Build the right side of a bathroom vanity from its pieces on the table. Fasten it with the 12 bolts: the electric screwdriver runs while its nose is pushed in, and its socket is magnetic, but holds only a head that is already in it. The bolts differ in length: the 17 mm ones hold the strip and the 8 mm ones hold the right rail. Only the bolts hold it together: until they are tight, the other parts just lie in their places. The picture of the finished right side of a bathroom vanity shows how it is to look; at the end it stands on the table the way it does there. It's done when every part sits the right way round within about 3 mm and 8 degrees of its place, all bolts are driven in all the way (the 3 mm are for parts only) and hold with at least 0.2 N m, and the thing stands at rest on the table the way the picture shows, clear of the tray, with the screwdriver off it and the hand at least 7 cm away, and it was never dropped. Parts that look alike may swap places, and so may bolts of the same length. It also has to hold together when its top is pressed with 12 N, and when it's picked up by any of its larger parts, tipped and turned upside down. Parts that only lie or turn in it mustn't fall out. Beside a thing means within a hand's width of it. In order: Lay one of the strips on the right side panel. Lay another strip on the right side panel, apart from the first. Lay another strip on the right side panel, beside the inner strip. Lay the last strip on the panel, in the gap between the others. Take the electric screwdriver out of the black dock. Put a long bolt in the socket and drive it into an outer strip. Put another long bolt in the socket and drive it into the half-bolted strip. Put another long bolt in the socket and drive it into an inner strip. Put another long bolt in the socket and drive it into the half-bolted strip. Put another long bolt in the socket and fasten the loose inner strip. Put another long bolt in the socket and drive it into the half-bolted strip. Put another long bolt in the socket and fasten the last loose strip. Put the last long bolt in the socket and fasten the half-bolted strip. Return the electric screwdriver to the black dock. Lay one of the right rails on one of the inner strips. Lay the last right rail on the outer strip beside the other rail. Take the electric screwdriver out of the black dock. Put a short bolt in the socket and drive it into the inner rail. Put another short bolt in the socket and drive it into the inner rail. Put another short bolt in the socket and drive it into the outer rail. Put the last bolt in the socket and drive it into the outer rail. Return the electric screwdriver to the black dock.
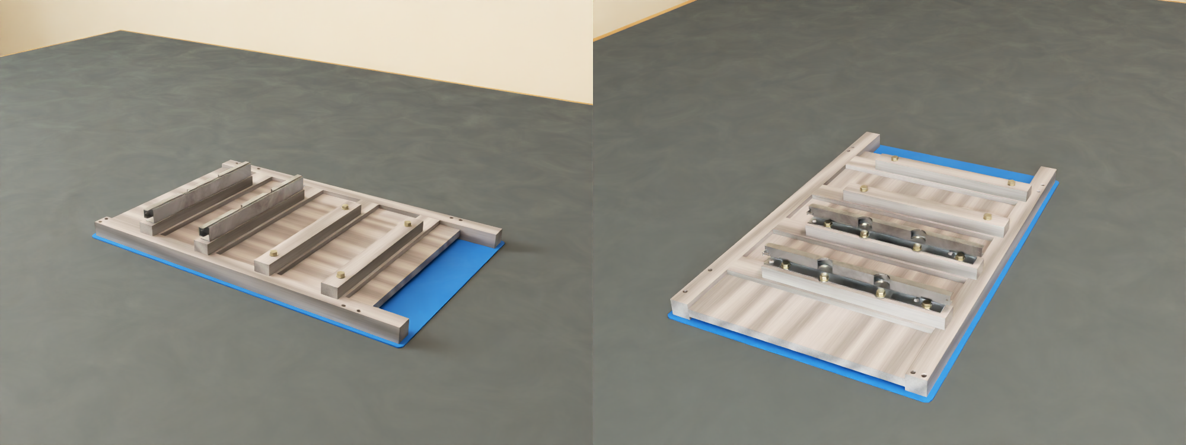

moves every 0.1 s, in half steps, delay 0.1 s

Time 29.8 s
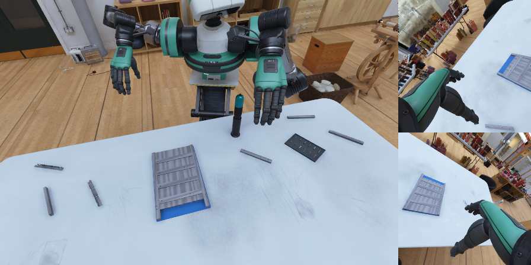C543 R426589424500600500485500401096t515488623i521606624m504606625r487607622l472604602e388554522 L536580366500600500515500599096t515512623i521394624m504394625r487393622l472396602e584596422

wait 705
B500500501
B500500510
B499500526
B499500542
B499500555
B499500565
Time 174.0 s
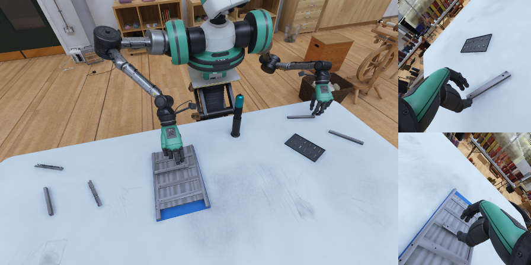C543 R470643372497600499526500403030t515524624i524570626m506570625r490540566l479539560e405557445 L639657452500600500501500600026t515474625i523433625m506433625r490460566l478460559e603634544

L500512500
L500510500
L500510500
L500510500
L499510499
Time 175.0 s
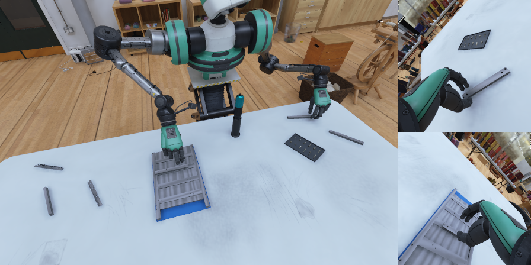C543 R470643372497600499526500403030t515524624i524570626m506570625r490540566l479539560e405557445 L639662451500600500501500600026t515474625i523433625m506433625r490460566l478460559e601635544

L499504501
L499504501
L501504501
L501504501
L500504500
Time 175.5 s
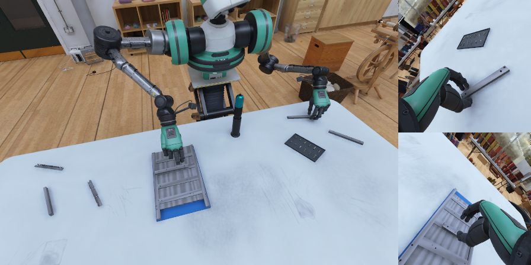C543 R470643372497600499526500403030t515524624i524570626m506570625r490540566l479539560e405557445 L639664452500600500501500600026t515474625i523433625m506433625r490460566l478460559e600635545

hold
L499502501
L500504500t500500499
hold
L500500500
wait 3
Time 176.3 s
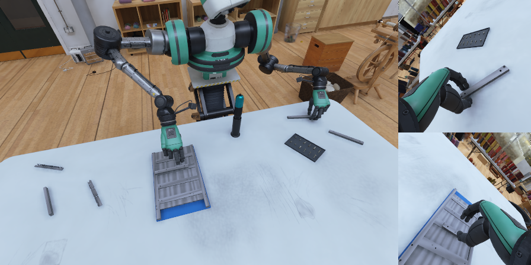C543 R470643372497600499526500403030t515524624i524570626m506570625r490540566l479539560e405557445 L639664452500600500501500600026t515474624i523433625m506433625r490460566l478460559e600635545

Li501500500
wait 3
Lt500499500i500503500m500503500
Lt500496500i499505500m500505500
hold
Li500505500m500505500
Lt500497500i500505500m500505500
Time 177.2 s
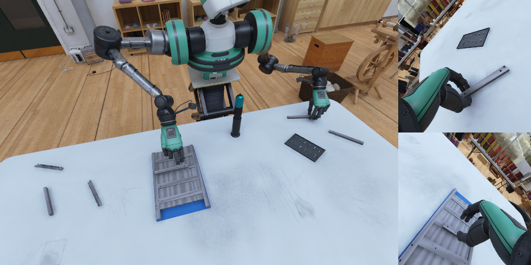C543 R470643372497600499526500403030t515524624i524570626m506570625r490540566l479539560e405557445 L639664452500600500501500600018t515470624i523437625m506437625r490460566l478460559e600635545

Li500505500m500505500
Lt500497501i500506500m500505500
Lt500501501i500506500m500505500
Lt500497499i500502499m500501499
Lt501492497i499502498m500502498r500499498l501500498
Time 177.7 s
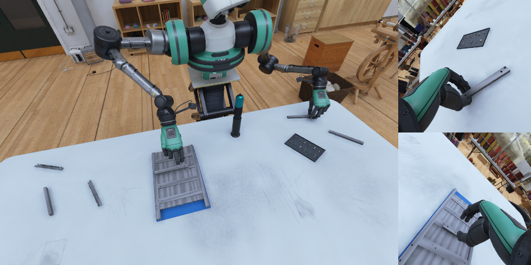C543 R470643372497600499526500403030t515524624i524570626m506570625r490540566l479539560e405557445 L639664452500600500501500600012t515470625i524443626m506443626r490460566l478460559e600635545

Lt501486495i499503497m500503497r500500497
Lt501488496i499504498l501500497
Lt501489497i499506498m500506498r500500497
Lt500490498r500500497l500500498
Lr500500497l500500498
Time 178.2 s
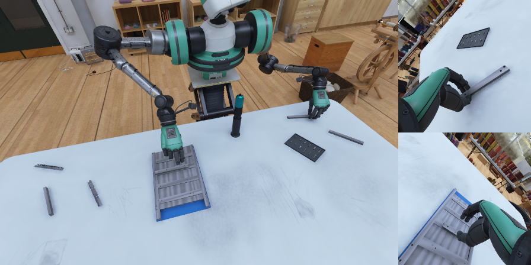C543 R470643372497600499526500403030t515524624i524570626m506570625r490540566l479539560e405557445 L639664452500600500501500600010t516467624i524442625m506442625r490460562l479460556e600635545

Lt501490497r500500497l500500498
Lt501489497l500499498
Lr500499497l500499498
Ll500499498
Ll500499498
Lr500499499
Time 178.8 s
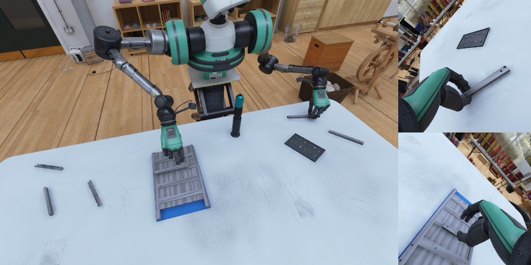C543 R470643372497600499526500403030t515524624i524570626m506570625r490540566l479539560e405557445 L639664452500600500501500600010t515468624i524442625m507443625r490459558l479459552e600635545

Ll500499499
Lr499499499
Lr499499499
hold
Lr500499499
R503496503499498499500 L500490500i499505499
R507488504496494496500 L499478501
R512480508493490490500 L497460500
R515474511491488489500 L497446500r500499500
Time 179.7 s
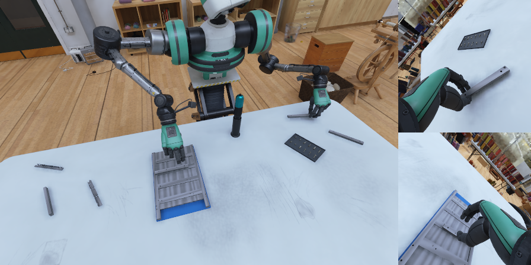C543 R471641372499600497529497404030t515524624i524570626m506570625r490540566l479539560e404558446 L639662452500600500501500600010t516468624i524442626m507443625r490457556l478458551e601635545

R517470514488484486500 L493436496503498503500
R520466513487482485500 L484432491509496508500
R520466513487482485500 L470440480513492515500
R522466512488482483500 L455456472519488521500
R523466510488482483500 L449466466525486523500
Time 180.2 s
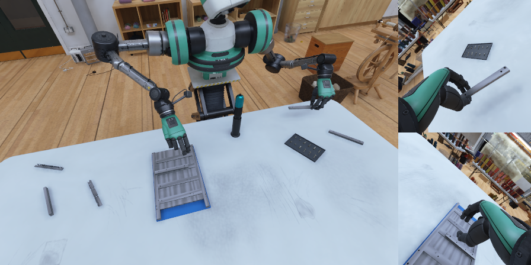C543 R476634375511599487540484410030t515524624i524570626m506570625r490540566l479539560e397564454 L635647450494600505498495600010t516468624i524442626m507443625r490457556l478458551e609632540

R524466512488482483500 L449468466525486523500
R523466513487482485500 L449468469525484523500
R523466513487482485500 L448468468524484525500e552464453
R522466515488482483500 L448466468524486525500t502489497e561442461
R523466513488482483500 L449468469524486525500e562430465
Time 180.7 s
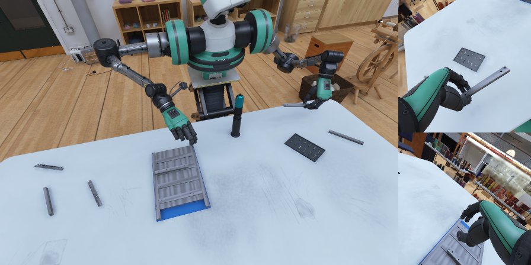C543 R483625378527594479550468420030t515524624i524570626m506570625r490540566l479539560e393573462 L621638442472593524488471595010t516468624i524442626m507443625r490457556l478458551e622626527

R523468513488482483500 L448468471524484525500i499506498e555430464
R523468513487482485500 L448468471524484525500t501489497e542440457
R522466512487480485500 L448468471524484525500e531450452
R522464512487480482500 L448468471524484525500
R520466511487482482500 L445470471524484525500e506486443
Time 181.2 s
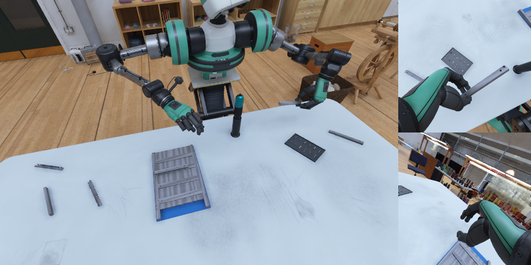C543 R490615382545586475558450435030t515524624i524570626m506570625r490540566l479539560e392580466 L605629435448576540484446582010t516468624i524442626m507443625r490457556l478458551e635609516

R522466512487482485500 L444468470522484526500e501492443
R522468512487482485500 L445468468524484525500e498492446
R522468512488482483500 L445470468524484525500e498490446
R520466511488482483500 L447470469524484525500e498486452
R522466512487482482500 L447472472524484525500m499505498
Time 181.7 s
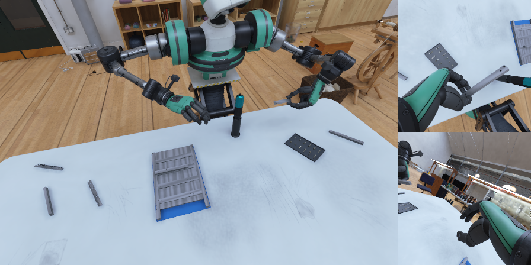C543 R496606384561575474559435451030t515524624i524570626m506570625r490540566l479539560e392582466 L590620427428553545487426566010t516468624i524442626m507443625r490457556l478458551e635606502

R523466513485480484500 L447470472524484525500t500489497
R523468513487480485500 L447472475524486525500
R524468512488482483500 L447472475524486525500
R524468512488482483500 L447472475525484523500
R524468512488482483500 L444472475525484523500
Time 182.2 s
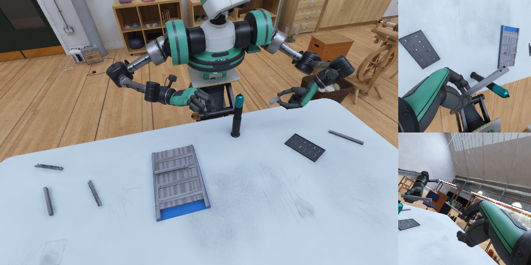C543 R502597388575562477555422469030t515524624i524570626m506570625r490540566l479539560e396600465 L575611420414526543497412547010t516468624i524442626m506443625r490457556l478458551e631609490

R522468512487482485500 L442472474524484525500
R523468510485482484500 L442472474524484525500
R523468510485482484500 L444474472525484523500
R523466510488482483500 L445472474525484523500
R522466509488482483500e539530473 L447468472524486525500
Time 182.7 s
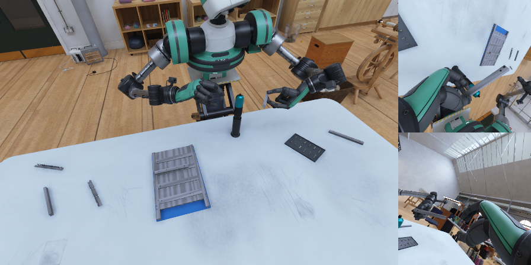C543 R509588391586549483547413488030t515524624i524570626m506570625r490540566l479539560e406615460 L560603413406498533511404527010t516468624i524442626m506443625r490457556l478458551e624613482

R526470508488482486500 L447468472524484525500
R531480507490484488500 L444470472524484525500
R540492504493490490500 L444474475524484525500
R545506501497496494500 L447474478522486523500
R541510500 L457478482521488519500
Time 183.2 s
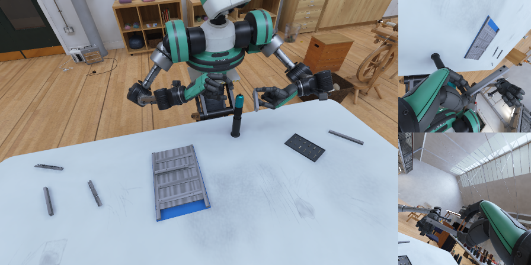C543 R518583392592538491538408502030t515524624i524570626m506570625r490540566l479539560e417622453 L545594405406472517530405509010t516467624i524442626m506443625r490457556l478458551e617617476

R531510499 L468482487515490514500
R517506499500500500500 L480490492509494508500
R506502500
hold
R500500500
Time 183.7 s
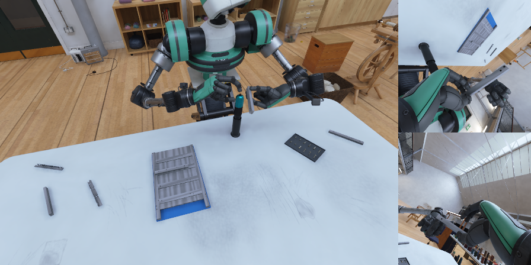C543 R523585392592537491538407502030t515524624i524570626m506570625r490540566l479539560e421624450 L539591402408462508538407502010t516467624i524442626m506443625r490457556l478458551e614620474

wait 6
Li498506498
hold
L500498500
hold
hold
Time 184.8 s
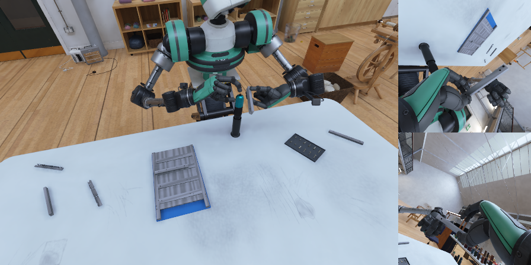C543 R523585392592537491538407502030t515524624i524570626m506570625r490540566l479539560e421624450 L540591402408463508538407502010t516467624i523442626m506443625r490457556l478458551e614620475

hold
Lm500504498
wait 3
Lt500489497
hold
hold
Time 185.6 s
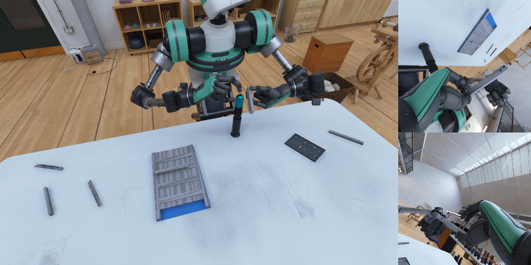C543 R523585392592537491538407502030t515524624i524570626m506570625r490540566l479539560e421624450 L540591402408462508538407502010t515467624i523442626m506443625r490457556l478458551e614620474

Lm500505498
hold
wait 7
R510502498501500501500
R523506496503502506500
R532508495505502507500
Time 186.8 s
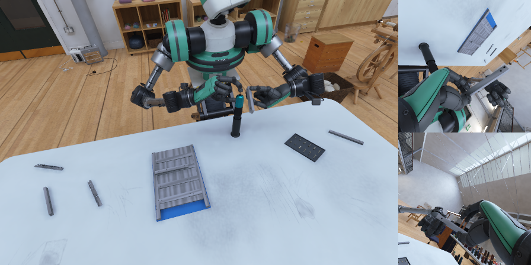C543 R524585392592538491538408501030t515524624i524570626m506570625r490540566l479539560e421624450 L539591402408463508538407502010t515467624i523442626m506442626r490457556l478458551e614620474

R537508496505502507500
R532508497503502506500e505486483
R524508498
R518508498501500501500
R518510498
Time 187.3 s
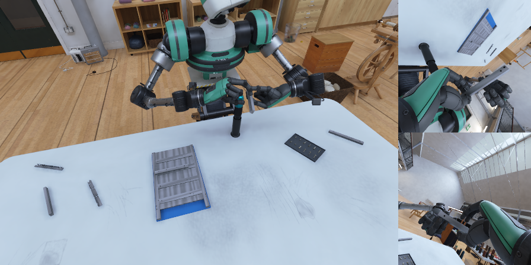C543 R532588390590543491543410498030t515524624i524570626m506570625r490540566l479539560e423622445 L540591402408462508538407502010t515467624i523442626m506442626r490457556l478458551e614619475

R514506499
hold
hold
Ri500498500m500499500
Rt500504501i500495500m500495500
Ri500495500
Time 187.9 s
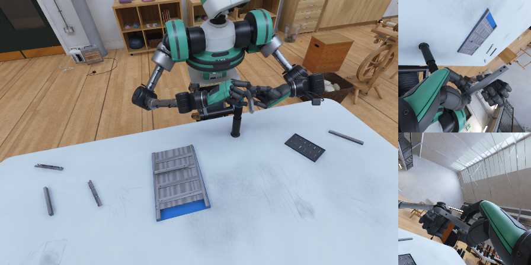C543 R535589390590543492543410497030t515524624i524570626m506570625r490540566l479539560e425622445 L540591402408462508538407502010t515467624i523442626m506442626r490457556l478458551e614620475

R500500500t500504500m500496500
Rt500504499i500497499m500498499
Rt500508498i500495499m500496499r500500498l500500498
Rt500508498i499495499m500496499r500500497l501500497
Rr500500497
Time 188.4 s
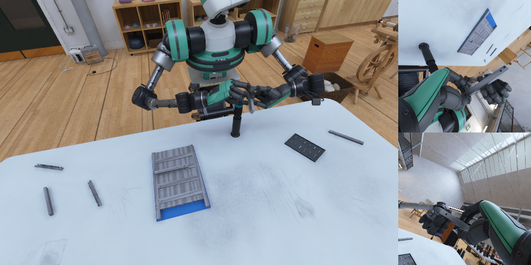C543 R534589390590543492543410497018t515531624i524563625m506564625r490540566l479539559e425623445 L540591402408462508538407502010t515467624i523442626m506442626r490457556l478458551e614620475

Rt500504499i500497499m500497499r500500497l501501497
Rr500500497
Ri500496499r500500497l500500497
Rt501504499r500500497l500500498
Rl500500498
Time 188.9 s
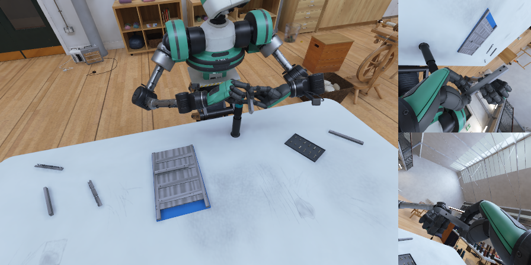C543 R535589390590543492543410497012t515534623i524561625m506561624r490540561l479539555e425623445 L540591402408462508538407502010t515467624i523442626m506443625r490457556l478458551e614620475

Rt501505499r500501497l500501498
hold
hold
Rt500505499m500497500r499501499l500501499
hold
Ri499496499r499501499
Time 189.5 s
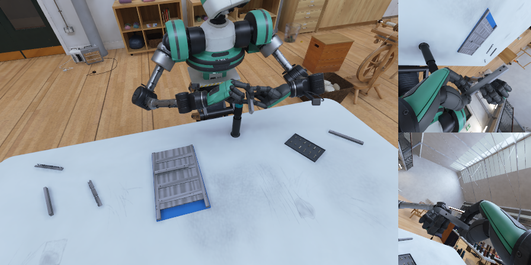C543 R535589390590543492543410497011t515534623i524561625m506561625r490541557l479541552e425623445 L540591402408462508538407502010t515467624i523442626m506443626r490457556l478458551e614620475

Rt500506498i499495499r500502499l500501499
Li500506498
hold
Rm500497499
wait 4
Rt501506499
Li498506498
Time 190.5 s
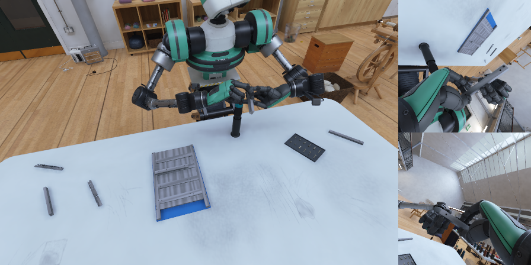C543 R535589390590543492543410497011t515534623i523560625m507560625r490543556l478542551e425623445 L540591402408462508538407502010t516467624i525442626m506442626r490457556l478458551e614620475

hold
Rt501506498
hold
hold
Lt500493498i499504499m500503499
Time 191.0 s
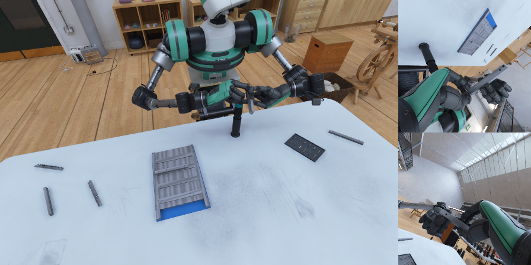C543 R535589390590543492543410497011t515534624i523560625m507560625r490543556l478542551e425623445 L540591402408462508538407502010t516467624i524442626m506442626r490457556l478458551e614620475

Lt500498500i500501500m500501500
Lt500501500i500499500m500499500
Ri500496499 Lt500502500i500499500m500499500
Lt500502500i500498500m500498500
Lt500502500i500498500m500497500
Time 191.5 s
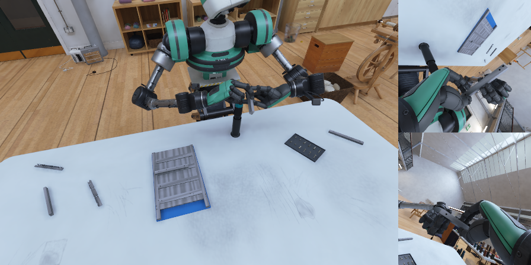C543 R535589390590543492543410497011t515534624i524560625m507560625r490543556l478542551e425623445 L540591402408462508538407502013t515469624i524440626m506441626r490457556l478458551e614620475

hold
Rm499497498 Lt500500499
Lt500499500i500499500
Li500498499m500499499r500500503l500500503
Rm500497499 Lt500502500i500496499m500496499r500502506l501502505
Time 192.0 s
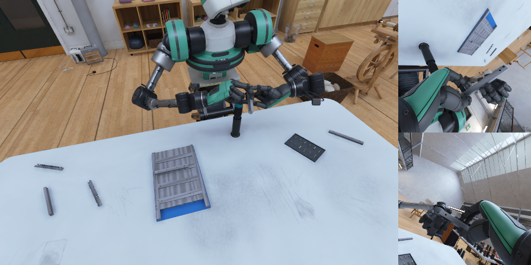C543 R535589390590543492543410497011t515534624i524560625m506560624r490543556l478542551e425623445 L540591402408462508538407502017t515470624i524438626m506438626r490457556l478458551e614620475

Lt500507500i500492499m500492499r500504505l501503504
Li500493500m500493500r500502505l501502504
Lr500499503l500500503
Lr500499503l500500503
Lr500500502
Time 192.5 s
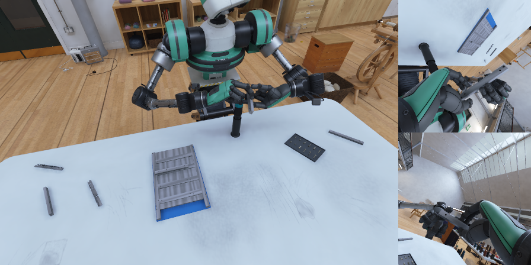C543 R535589390590543492543410497011t515534624i524560625m506560625r490543556l478542551e425623445 L540591402408462508538407502031t515476624i524430625m506431625r490459564l479460558e614620475

L503500500
L508502500r500501501l500500501
L514506499
L520508499
L527510498
L532512497
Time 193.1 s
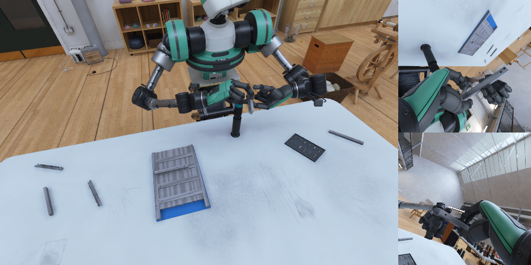C543 R535589390590543492543410497011t515534624i524560625m506560625r490543556l478542551e425623445 L542592402408462508538407502031t515477624i524430625m506430625r490460566l479461560e614620475

R497502497501502501500 L538514497
R485510489503506506500 L538514497
R472520480507512510500 L535514497
R459530470513520515500 L530510497
R451538465516524518500 L524508498
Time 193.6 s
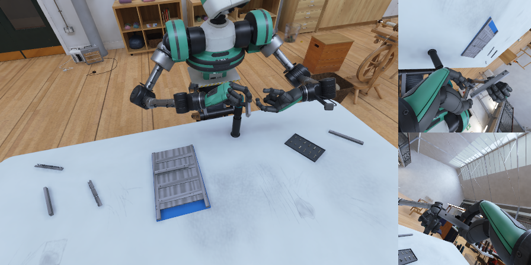C543 R532591388588546489546411493011t515534624i524560625m506560625r490543556l478542551e422621446 L551596401408462508538407502031t515477624i524430625m506430625r490460566l479461560e617619477

R449544461518526519500 L515504498
R450546459519526521500e445440509 L508504500
R449544458518526522500 L504502501
R446542458516526521500
R445542460516526521500
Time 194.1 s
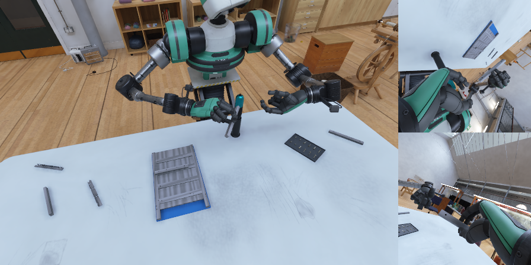C543 R518603377575563479556423468011t515534624i524560625m506560625r490543556l478542551e408608449 L555597400408462508538407502031t515477624i524430625m506430625r490460566l479461560e617619478

R445544460518526522500
R445544460518526522500
R448544459519528521500
R448546459519528521500
R449546458516526521500
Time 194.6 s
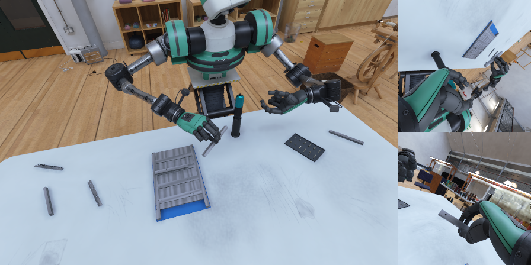C543 R504615367556579475558441443011t515534624i524560625m506560625r490543556l478542551e402595450 L555597400408462508538407502031t515477624i524430625m506430625r490460566l479461560e617619478

R450544459518526522500 L500498500
R453542459518526522500
R453540459519526521500
R453540459519524521500e516502480
R452538458518524522500i499496499
